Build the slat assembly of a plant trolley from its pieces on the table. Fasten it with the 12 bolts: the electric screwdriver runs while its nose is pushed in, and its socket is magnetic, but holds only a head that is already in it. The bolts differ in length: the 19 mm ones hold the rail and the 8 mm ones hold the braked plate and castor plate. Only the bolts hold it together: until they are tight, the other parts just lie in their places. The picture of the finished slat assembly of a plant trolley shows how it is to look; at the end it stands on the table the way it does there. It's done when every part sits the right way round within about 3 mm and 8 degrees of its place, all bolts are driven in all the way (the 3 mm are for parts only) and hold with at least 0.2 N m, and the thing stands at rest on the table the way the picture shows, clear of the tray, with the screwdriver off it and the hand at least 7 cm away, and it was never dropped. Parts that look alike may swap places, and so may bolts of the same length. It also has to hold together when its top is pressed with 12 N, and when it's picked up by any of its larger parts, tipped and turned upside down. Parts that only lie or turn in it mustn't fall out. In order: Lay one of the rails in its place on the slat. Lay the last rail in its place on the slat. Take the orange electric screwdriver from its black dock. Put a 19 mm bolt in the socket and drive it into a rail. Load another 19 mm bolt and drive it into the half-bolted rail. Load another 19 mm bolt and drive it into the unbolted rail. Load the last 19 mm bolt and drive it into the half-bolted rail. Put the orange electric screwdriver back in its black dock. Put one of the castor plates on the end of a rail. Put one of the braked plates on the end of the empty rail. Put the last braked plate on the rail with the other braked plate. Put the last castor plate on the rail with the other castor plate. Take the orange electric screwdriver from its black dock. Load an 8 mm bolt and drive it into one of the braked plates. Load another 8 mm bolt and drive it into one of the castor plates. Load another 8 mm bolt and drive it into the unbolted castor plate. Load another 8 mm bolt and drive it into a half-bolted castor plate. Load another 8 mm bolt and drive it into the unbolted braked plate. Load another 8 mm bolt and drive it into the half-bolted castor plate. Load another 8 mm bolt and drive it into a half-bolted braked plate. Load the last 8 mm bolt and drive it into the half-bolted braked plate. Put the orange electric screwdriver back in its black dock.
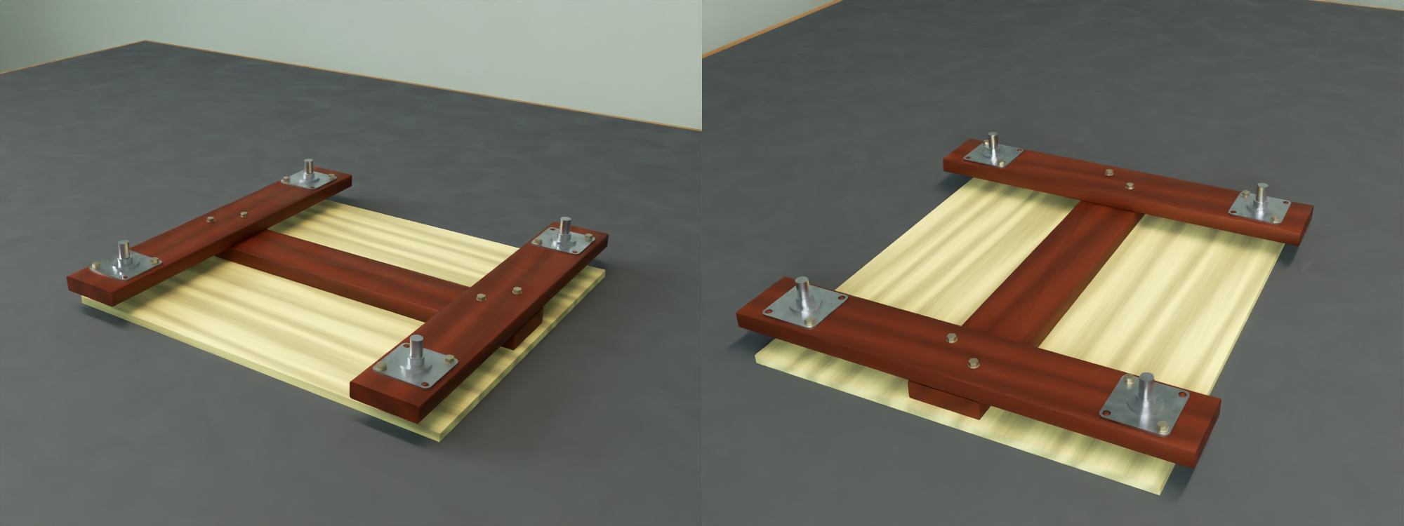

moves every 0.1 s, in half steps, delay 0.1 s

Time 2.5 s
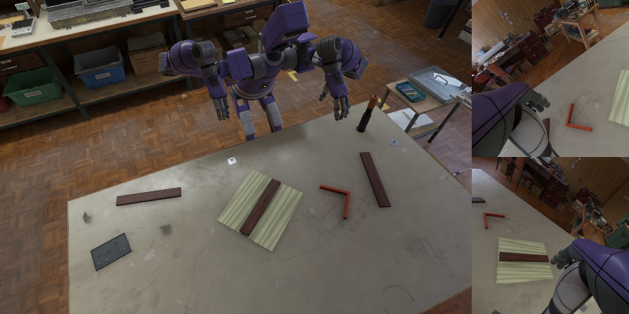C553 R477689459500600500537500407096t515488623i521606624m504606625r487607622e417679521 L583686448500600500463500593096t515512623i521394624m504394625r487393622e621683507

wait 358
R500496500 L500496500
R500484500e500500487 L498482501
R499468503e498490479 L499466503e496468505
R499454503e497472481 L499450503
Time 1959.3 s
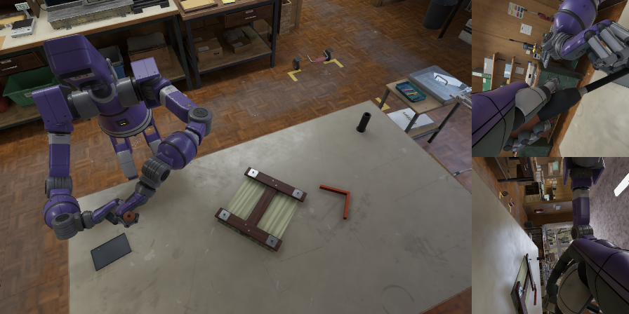C553 R392737364581557489535466587000t518540606i519552608m507544564r490542557e304738399 L407711337506576435595516528000t565404579i521470571m505474564r489475557e457690439

hold
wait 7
Rt500503499
hold
R498502501t500502499
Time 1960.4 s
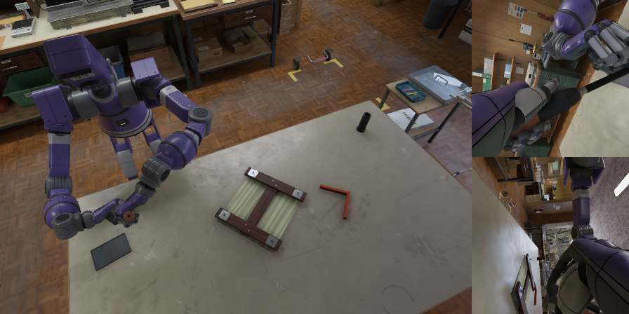C553 R392737364581557489535466587000t518540606i519552608m507544564r490542557e304738399 L407711337506576435595516528000t565404579i521470571m505474564r489475557e457690439

R498504501m500500501
R496506502t500502499r500500501
R497506504t500501499i501497498m500500502
R496506505r500499502
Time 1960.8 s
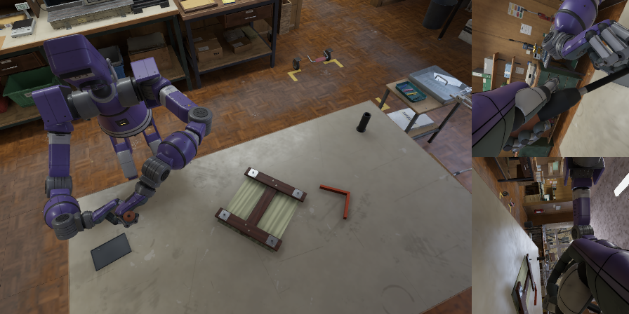C553 R392737364581557489535466587000t517539606i519552608m507544565r490542557e304738400 L407711337506576435595516528000t565404579i521470571m505474564r489475557e457690439

R496508505
R497506504t501502499m500500501
R497506504i500499500
hold
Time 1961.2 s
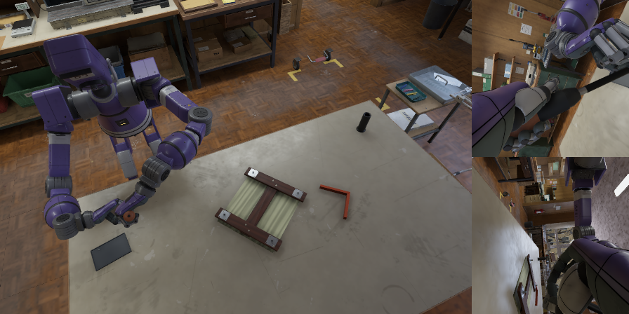C553 R391739365581557489535466587000t517540605i520550607m507544566r490542559e303739401 L407711337506576435595516528000t565404579i521470571m505474564r489475557e457690439

hold
hold
Rt500503499
hold
hold
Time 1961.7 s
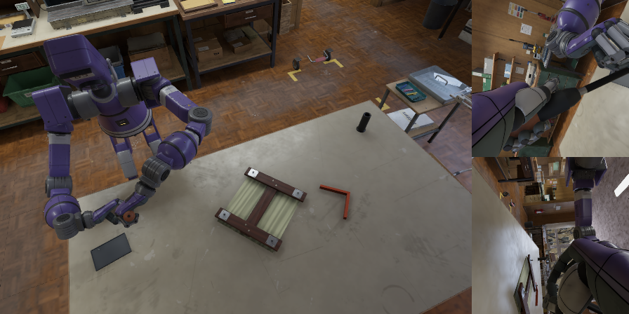C553 R391739365581557489535466587000t517540606i520550607m507544567r490542559e302739401 L407711337506576435595517528000t565404579i521470571m505474564r489475557e457690439

hold
Ri500498499
hold
hold
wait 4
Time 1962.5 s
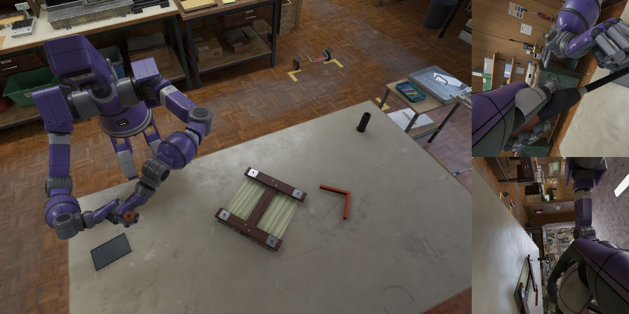C553 R391739365581557489535466587000t517541606i519550607m507544567r490542559e302739401 L407711337506576435595517528000t565404579i521470571m505474564r489475557e457690439

hold
hold
hold
hold
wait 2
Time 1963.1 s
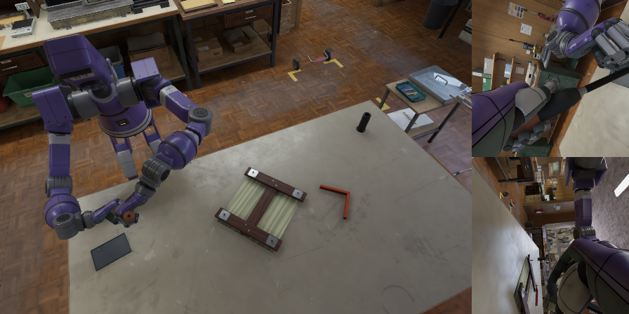C553 R391739365581557489535466587000t517541606i519550607m507544567r490542559e302739401 L407711337506576435595517528000t565404579i521470571m505474564r489475557e457690439

hold
hold
hold
hold
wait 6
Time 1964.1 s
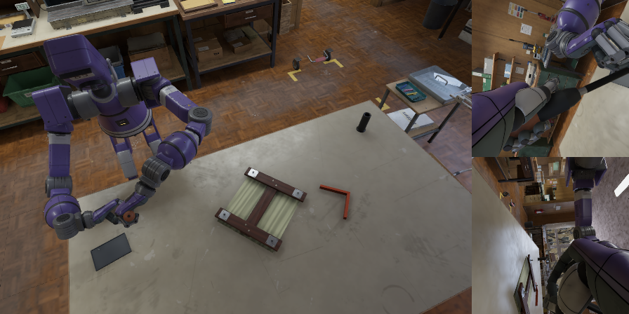C553 R391739365581557489535466587000t517541606i519550607m507544567r490542559e302739401 L407711337506576435595517528000t565404579i521470571m505474564r489475557e457690439

hold
hold
hold
hold
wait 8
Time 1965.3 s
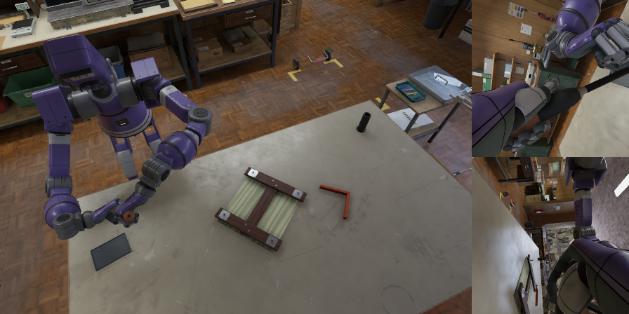C553 R391739365581557489535466587000t517541606i519550607m507544567r490542559e302739401 L407711337506576435595517528000t565404579i521470571m505474564r489475557e457690439

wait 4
R498500501 L500496500
R492494502t501501500i500500499m500500502r500500502 L503488496
R483488502t501499500i500503500m499501503r500499505 L505480493
R471480504t501493501i499509501m499501504r500499506 L511476492502500499500e495482496
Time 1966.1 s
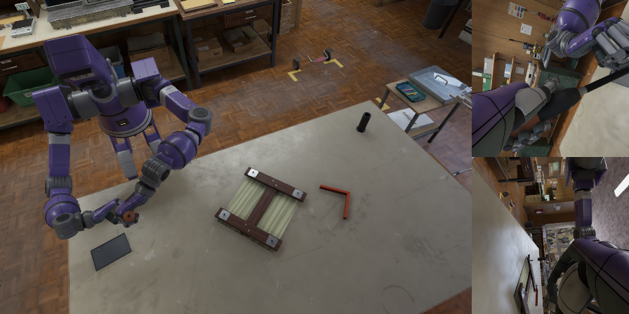C553 R390739365581557489535466587000t517541606i519551607m507544567r490541560e302739401 L407710337506576435595516528000t565404579i521470571m505474564r489475557e457689438

R463476506501502502500t500497500i499504501m500501504 L521474493501498497500
R462480500501510506500t500494500i499507500 L539480505498496496500
R468488494502518508500i499504500m500500502r500500501 L556490516497492495500
R477496492504526512500 L573500532499488494500
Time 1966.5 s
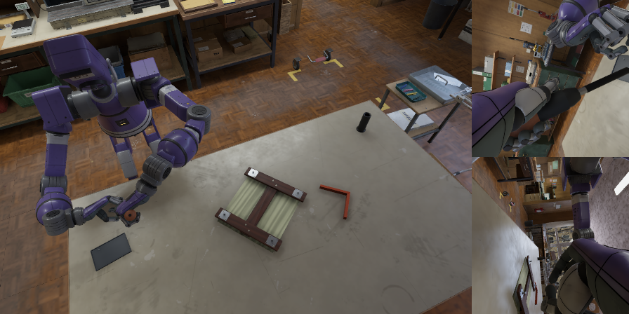C553 R383734365580559487539467586000t518536606i518557608m506545572r490540565e296739402 L412706335508576435594515529000t565404579i521470571m505474564r489475557e457687439

R484500490506530515500m500499501 L582504540498486492500e546496557
R484500490508532516500m500499501 L590508546497486490500
R485502492508534516500 L594508545497484490500
R486500491507534514500m500499501 L592510546497484490500e537500566
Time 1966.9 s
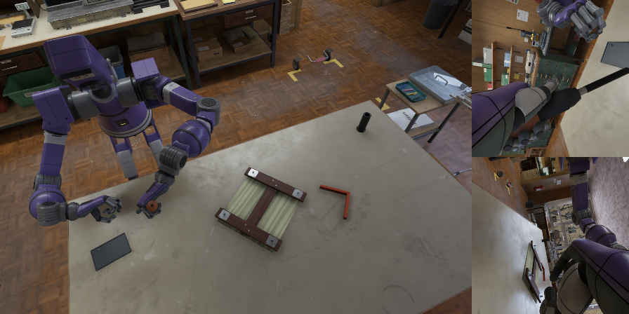C553 R378735363569568473560468574004t518533606i518561608m506544573r490540566e288738404 L429707343519573434592510538000t565404579i521470571m505474564r489475557e466687450

R486500491507532514500 L593510544497486490500
R485500490508532516500 L597508546497484490500
R487502489510532515500 L595506547497484490500
R487500489509534513500 L599506550496484488500e523498569
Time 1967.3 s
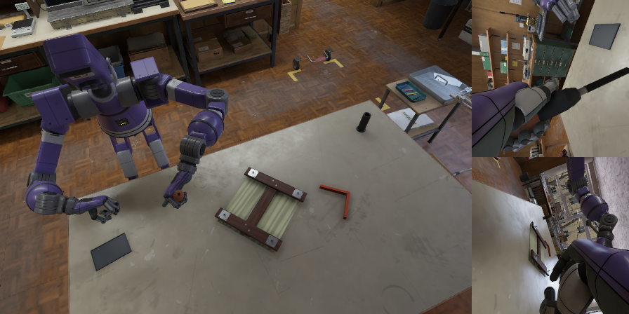C553 R375735360553576463579473555004t518533606i518561608m506543574r490540566e283736405 L450709353532569435588505548000t565404579i521470571m505474564r489475557e474688464

R487500489511534512500 L593508548497486490500
R485500488513532511500 L591508545495486491500
R486500487513532511500 L593512544497484490500
R486500487513534511500 L596510545497484490500
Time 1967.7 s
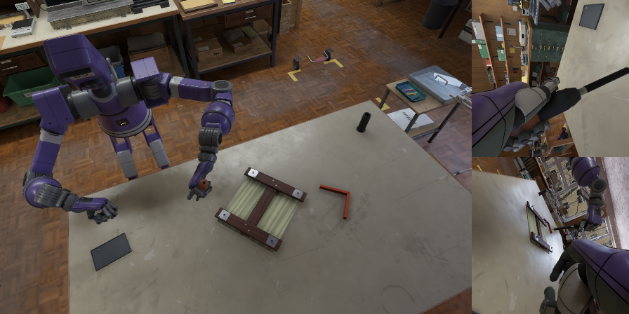C553 R372735358537583458591477534004t518533606i518561608m506543574r490540566e281734405 L469710362542564436583501556000t565404579i521470571m505474564r489475557e478688478

R486502487515534510500 L591508545495484491500
R485502488516532510500 L594510545495484491500
R485500488515532508500 L596512545497484490500e502496542
R484500486516534505500 L598510545497484490500
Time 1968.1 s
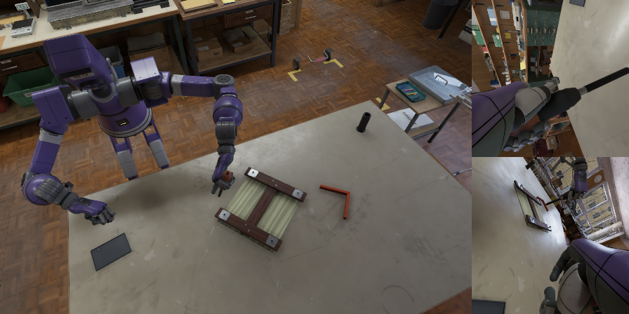C553 R368736355518590461598483505004t518533606i518561608m506543574r490540566e281733403 L492713373556558440575497566000t565404579i521470571m505474564r489475557e479689489

R484500483516534505500 L594508545497484490500
R483502484516532505500 L595510547497484490500
R483502484515532503500 L595510547495484491500
R483502484517532502500 L597510546494484489500
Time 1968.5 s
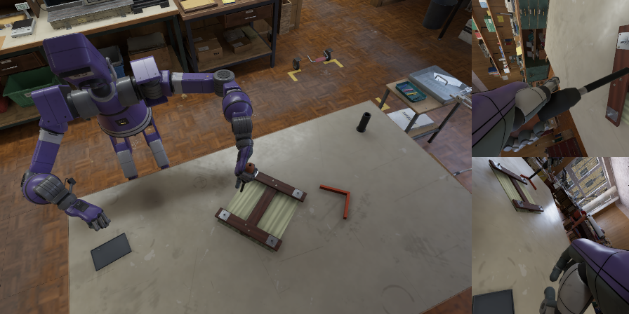C553 R363736352506595470597487479004t518533606i518561608m506543574r490540566e283731401 L513715383566552446566494575000t565404579i521470571m505474564r489475557e479689496

R483500484519534501500 L599510547496484488500
R481502485518534500500 L596510545497484490500
R479504486517534498500 L598510544495484491500
R481502485517532498500 L595512543495484491500
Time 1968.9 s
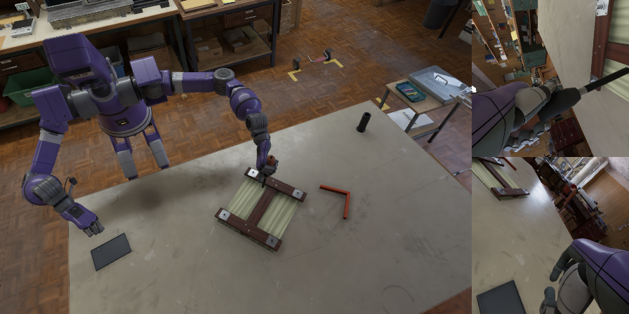C553 R359737349499598482588492454004t518533606i518561608m506543574r490540566e285731400 L535717393576544452556492582000t565404579i521470571m505474564r489475557e479690500

R484500486515530499500 L593514544497484490500e502508490
R486502487513528500500 L584516539497486490500
R487502489512524498500 L571514535496488493500
R485498488510520497500 L554524526497490495500
